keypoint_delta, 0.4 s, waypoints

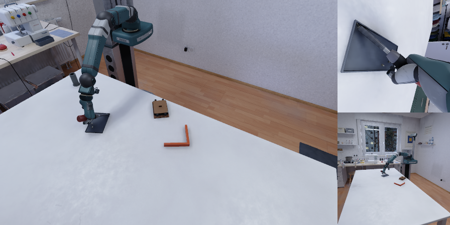R -454 746 649, -60 78 -17, 58 28 -76, 0, tips 35 65 102, 20 40 65, 5 40 64. Base. Camera 780, 1 71 70, 100 -2 0

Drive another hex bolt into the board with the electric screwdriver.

R514501493494494492496496494t500501500i501509494m500504496 B500500500
